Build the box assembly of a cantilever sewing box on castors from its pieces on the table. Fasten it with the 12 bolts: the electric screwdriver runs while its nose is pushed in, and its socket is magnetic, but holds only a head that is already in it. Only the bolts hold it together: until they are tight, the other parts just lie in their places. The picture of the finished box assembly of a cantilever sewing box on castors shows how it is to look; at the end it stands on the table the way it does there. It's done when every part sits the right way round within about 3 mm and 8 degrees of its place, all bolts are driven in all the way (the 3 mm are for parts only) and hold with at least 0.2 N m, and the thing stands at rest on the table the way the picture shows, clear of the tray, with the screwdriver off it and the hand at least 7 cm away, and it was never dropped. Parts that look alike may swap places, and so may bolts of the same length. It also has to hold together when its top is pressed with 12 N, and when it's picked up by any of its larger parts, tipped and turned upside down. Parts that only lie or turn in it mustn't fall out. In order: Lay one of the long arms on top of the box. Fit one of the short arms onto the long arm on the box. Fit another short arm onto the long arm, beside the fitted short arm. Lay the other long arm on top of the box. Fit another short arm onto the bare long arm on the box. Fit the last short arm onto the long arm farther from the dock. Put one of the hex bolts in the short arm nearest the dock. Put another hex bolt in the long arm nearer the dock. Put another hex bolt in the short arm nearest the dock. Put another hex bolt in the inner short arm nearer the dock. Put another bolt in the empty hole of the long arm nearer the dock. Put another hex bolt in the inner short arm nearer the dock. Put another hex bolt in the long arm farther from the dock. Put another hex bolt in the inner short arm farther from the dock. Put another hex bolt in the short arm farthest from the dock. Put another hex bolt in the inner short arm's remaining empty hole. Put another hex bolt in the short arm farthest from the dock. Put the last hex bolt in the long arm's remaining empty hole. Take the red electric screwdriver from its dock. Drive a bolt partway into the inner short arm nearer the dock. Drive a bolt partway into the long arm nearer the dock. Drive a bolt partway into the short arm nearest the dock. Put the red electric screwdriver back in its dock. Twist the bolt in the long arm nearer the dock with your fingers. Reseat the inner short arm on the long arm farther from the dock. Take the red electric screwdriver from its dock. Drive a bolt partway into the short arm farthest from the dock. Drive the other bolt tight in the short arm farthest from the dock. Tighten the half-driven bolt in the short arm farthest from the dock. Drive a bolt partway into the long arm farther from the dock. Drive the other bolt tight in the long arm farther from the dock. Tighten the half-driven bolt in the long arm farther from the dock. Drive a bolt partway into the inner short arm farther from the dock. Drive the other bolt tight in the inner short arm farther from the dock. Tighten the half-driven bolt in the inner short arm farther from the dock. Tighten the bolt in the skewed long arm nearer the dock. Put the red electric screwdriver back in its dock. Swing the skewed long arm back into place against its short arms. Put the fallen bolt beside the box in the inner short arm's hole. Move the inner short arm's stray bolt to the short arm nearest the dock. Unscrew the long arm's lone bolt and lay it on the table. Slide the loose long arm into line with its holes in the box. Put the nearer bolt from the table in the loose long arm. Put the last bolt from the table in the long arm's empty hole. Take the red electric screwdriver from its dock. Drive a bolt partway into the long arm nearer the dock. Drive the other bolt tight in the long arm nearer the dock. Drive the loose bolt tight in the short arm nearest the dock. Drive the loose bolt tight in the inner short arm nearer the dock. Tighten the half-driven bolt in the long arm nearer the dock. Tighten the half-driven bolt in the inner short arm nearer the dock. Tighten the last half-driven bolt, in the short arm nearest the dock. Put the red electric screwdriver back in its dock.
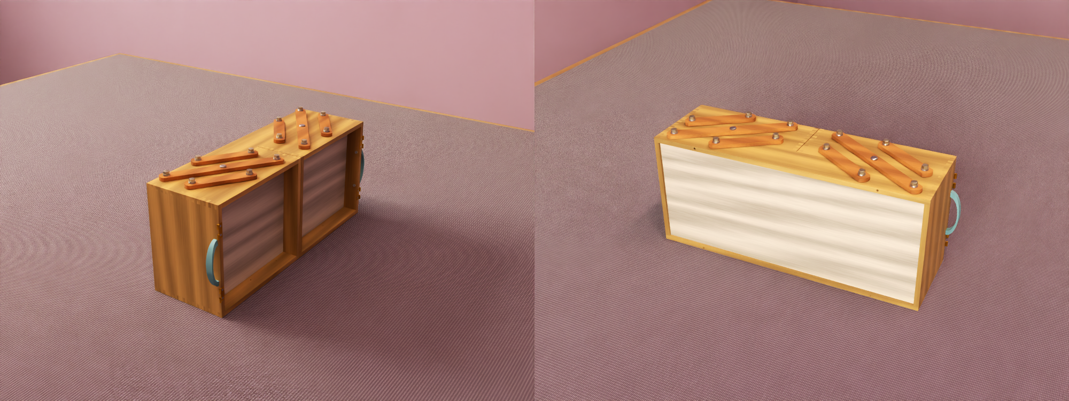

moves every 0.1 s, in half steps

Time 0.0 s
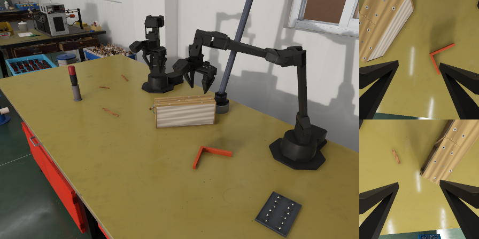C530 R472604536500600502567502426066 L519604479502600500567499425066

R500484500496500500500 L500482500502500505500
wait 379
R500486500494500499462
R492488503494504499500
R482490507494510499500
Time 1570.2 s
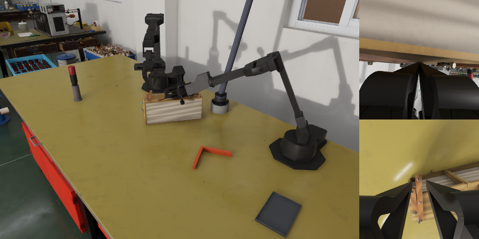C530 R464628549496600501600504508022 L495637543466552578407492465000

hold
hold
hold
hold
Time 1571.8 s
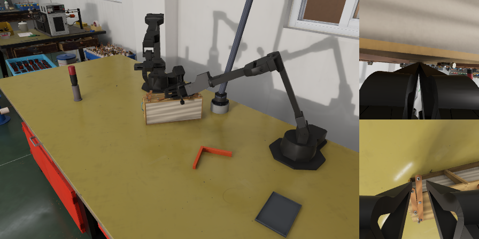C530 R464628549496600501600504508022 L495637543466552578407492465000

hold
hold
hold
hold
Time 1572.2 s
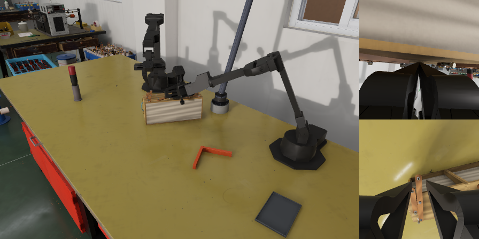C530 R464628549496600501600504508022 L495637543466552578407492465000

hold
hold
hold
hold
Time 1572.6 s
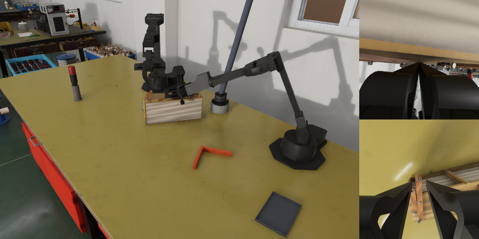C530 R464628549496600501600504508022 L495637543466552578407492465000

hold
hold
hold
hold
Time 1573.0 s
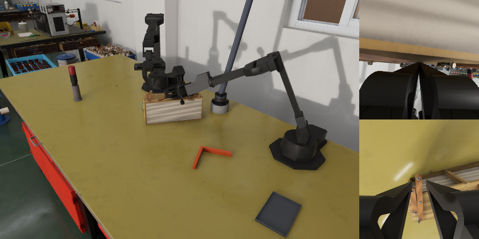C530 R464628549496600501600504508022 L495637543466552578407492465000

hold
hold
hold
hold
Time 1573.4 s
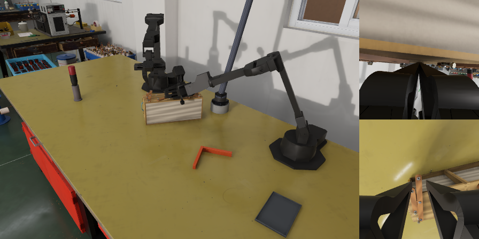C530 R464628549496600501600504508022 L495637543466552578407492465000

hold
hold
hold
hold
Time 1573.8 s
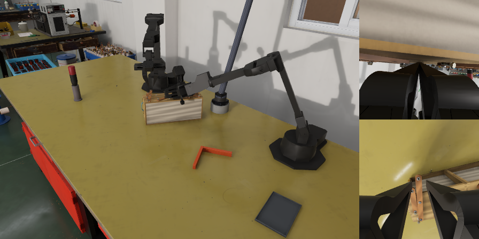C530 R464628549496600501600504508022 L495637543466552578407492465000

hold
hold
hold
hold
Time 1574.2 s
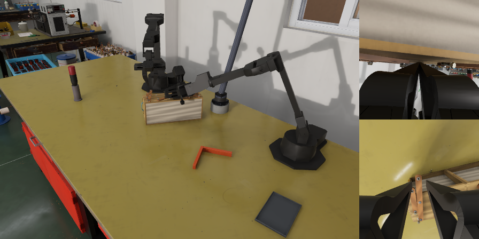C530 R464628549496600501600504508022 L495637543466552578407492465000

hold
hold
hold
hold
